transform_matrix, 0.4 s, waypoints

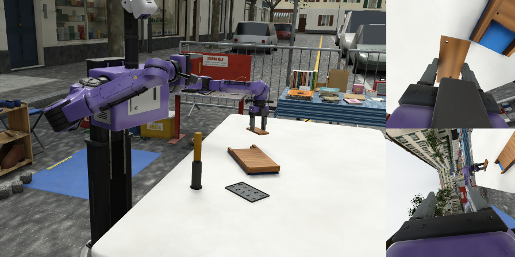R 484 -99 1235, 0 100 -1, 0 -1 -100, 74. L 398 565 859, 2 -1 -100, -48 -88 0, 58. Base. Camera 1267 -1147 1392, -58 77 -28, 79 61 3
right matrix: 1.000 -0.003 0.001 0.484 -0.001 -0.008 1.000 -0.099 -0.003 -1.000 -0.008 1.235; gripper: 0.074
left matrix: 0.879 -0.477 0.023 0.398 -0.477 -0.879 -0.009 0.565 0.025 -0.003 -1.000 0.859; gripper: 0.058
base: 0.000 0.000 0.000

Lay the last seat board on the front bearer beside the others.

right matrix: 1.000 -0.002 0.002 0.484 -0.002 -0.007 1.000 -0.099 -0.002 -1.000 -0.007 1.235
left matrix: 0.190 -0.981 0.035 0.396 -0.981 -0.191 -0.021 0.489 0.027 -0.030 -0.999 0.860; gripper: 0.048
